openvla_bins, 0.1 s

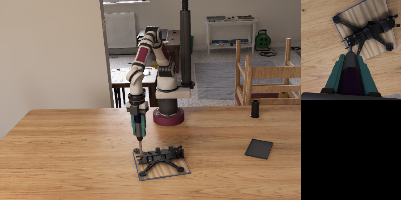R -45 135 1419, 6 92 38, 94 8 -34, 28. Camera 830, -6 -92 -38

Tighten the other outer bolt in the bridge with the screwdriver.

128 129 129 127 128 128 0
